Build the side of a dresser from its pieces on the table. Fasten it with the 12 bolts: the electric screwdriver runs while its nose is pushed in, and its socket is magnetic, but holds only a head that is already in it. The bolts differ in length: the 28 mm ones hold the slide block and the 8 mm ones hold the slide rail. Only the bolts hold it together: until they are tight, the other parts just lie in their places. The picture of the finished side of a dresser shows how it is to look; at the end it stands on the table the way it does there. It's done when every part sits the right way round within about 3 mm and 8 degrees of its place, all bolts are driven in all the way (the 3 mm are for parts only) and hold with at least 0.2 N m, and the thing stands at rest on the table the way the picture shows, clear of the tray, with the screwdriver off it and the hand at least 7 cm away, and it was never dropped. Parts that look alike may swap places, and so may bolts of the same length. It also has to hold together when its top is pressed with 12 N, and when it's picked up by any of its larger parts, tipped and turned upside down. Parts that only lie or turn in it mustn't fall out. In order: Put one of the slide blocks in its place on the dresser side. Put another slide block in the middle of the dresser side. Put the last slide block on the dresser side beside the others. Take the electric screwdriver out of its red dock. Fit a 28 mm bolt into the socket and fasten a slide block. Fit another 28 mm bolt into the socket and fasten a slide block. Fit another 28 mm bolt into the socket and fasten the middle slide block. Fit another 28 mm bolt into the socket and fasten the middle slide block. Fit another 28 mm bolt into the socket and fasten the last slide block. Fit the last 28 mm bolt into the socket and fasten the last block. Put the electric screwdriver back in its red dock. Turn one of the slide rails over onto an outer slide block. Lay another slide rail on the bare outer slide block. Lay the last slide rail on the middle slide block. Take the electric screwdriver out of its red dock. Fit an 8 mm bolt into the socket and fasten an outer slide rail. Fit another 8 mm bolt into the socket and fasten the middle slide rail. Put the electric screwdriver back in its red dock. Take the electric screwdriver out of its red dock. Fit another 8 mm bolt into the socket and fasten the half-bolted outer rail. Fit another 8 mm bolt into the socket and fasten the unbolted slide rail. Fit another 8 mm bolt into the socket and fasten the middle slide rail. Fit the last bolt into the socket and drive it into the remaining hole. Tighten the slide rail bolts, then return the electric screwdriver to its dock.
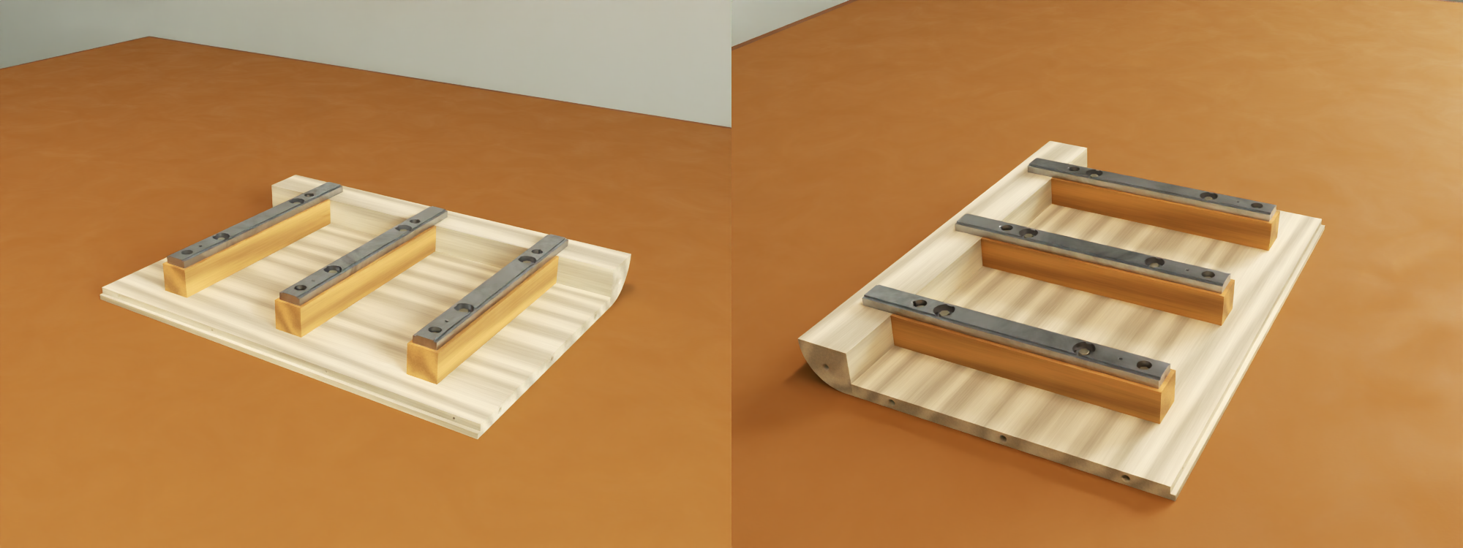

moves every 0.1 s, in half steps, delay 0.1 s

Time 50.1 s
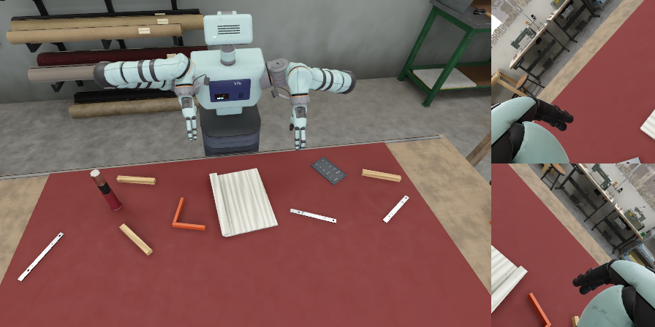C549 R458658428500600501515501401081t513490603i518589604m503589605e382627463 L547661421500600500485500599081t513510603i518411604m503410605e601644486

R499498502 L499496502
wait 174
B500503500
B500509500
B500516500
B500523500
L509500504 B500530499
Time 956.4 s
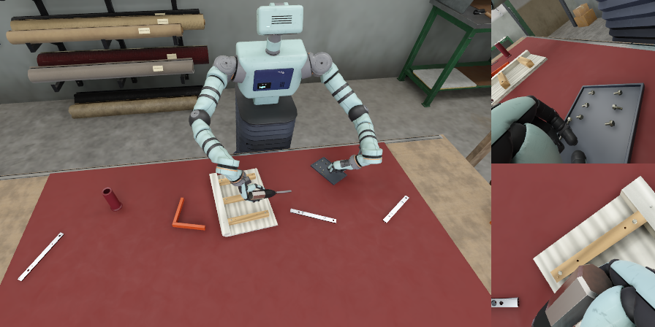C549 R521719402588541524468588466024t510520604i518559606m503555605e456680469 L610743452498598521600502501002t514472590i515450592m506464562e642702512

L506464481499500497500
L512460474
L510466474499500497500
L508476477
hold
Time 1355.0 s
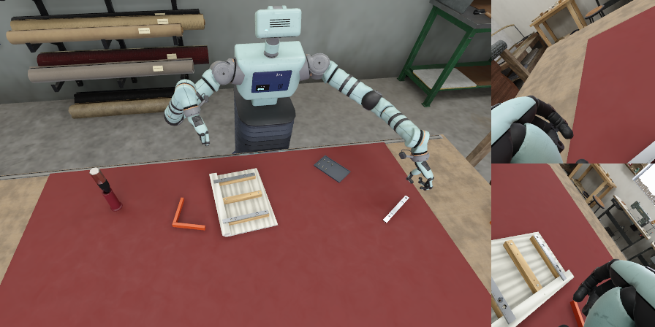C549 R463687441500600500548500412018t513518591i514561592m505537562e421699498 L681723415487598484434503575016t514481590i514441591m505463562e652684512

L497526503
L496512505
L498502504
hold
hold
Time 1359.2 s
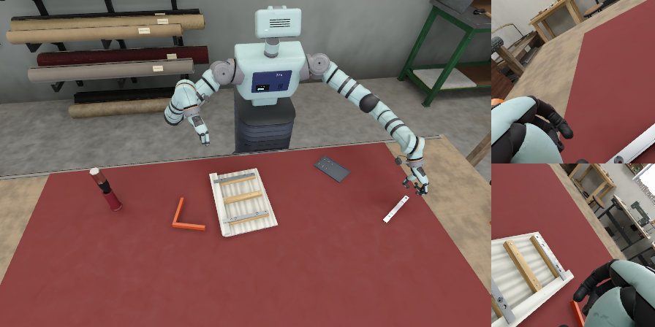C549 R463687441500600500548500412018t513518591i514561592m505537562e421699498 L681731415487598484434503575016t514481590i514441591m505463562e650687512

L498542499
L499540502
L498534504
L499526506
L498520505
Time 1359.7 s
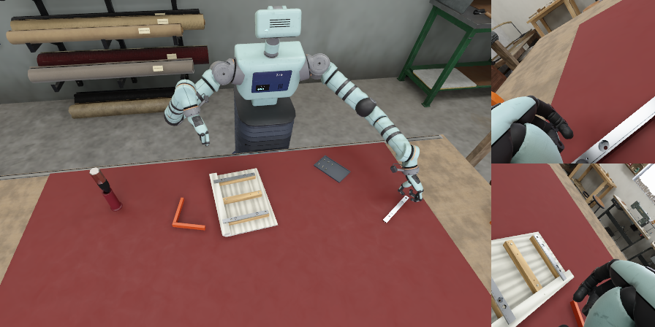C549 R463687441500600500548500412018t513518591i514561592m505537562e421699498 L681743415487598484434503575016t514481590i514441591m505463562e646691509

L498516505
L498512505
L498508504
hold
hold
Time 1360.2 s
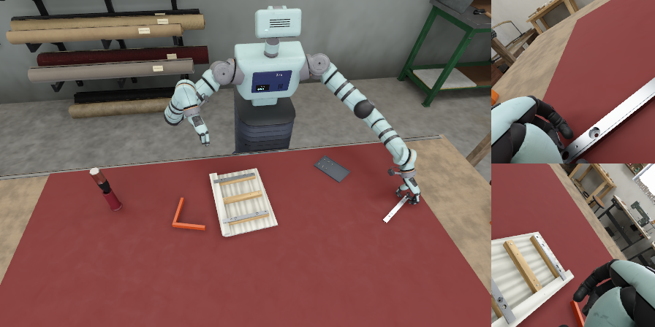C549 R463687441500600500548500412018t513518591i514561592m505537562e421699498 L681748415487598484434504575016t514481590i514441591m505463562e645693508

hold
Lt500497501i500503501
Lt500499500i500501500
Lt500496499i500504499m500500498
Lt501493498i501506497m500500497
Lt501492498i501507497
Lm500500497
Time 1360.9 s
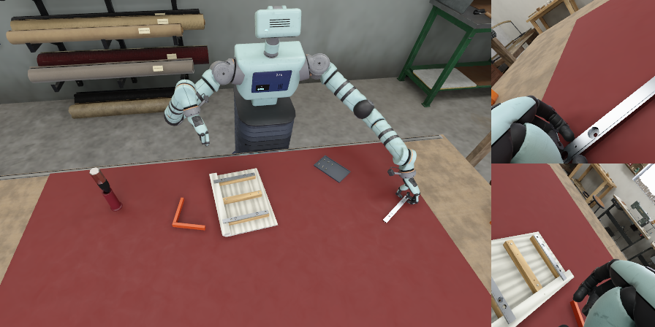C549 R463687441500600500548500412018t513518591i514561592m505537562e421699497 L681748415487598484434503575008t515476589i515446590m505463560e644693508

L498496504t500498500i500501500m500500497
Lt500496499i500503500
Lm500500497
Lt501495499i501505499
Lt501494498i501506498m500500498
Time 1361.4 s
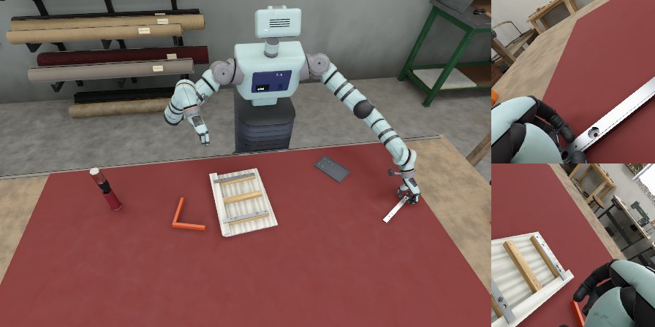C549 R463687441500600500548500412018t513518591i514561592m505537562e421699498 L681748415487598484434504575005t515473589i515447590m505463556e644693508

Lm500500498
Li501506498
Lm500499498
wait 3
L498494504
L498490504503500499500
L497486507504500495500t500493497i501507497
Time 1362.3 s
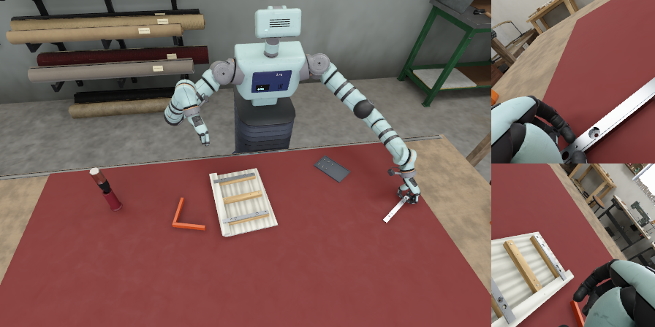C549 R463687441500600500548500412018t513518591i514561592m505537562e421699497 L681748415487598484434503575005t515473590i515448590m505462552e644693508

L495482515504500495500
L491486533503500497500
L491488549
L490492561500500500500
L488494569500500500500
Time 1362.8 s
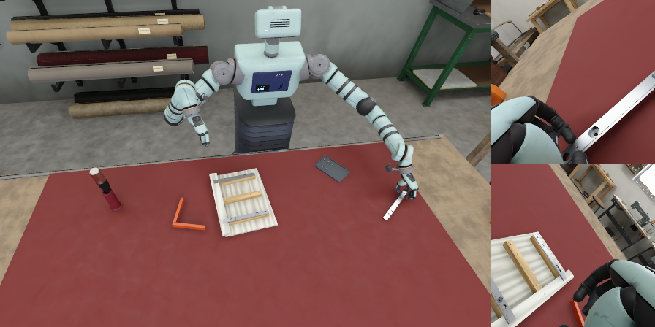C549 R463687441500600500548500412018t513518591i514561592m505537562e420699498 L680745421491599487434503575005t515473590i515448591m505462552e651694517

L488496571
L488494569
L487494567
L487496567
L487498569501498503500
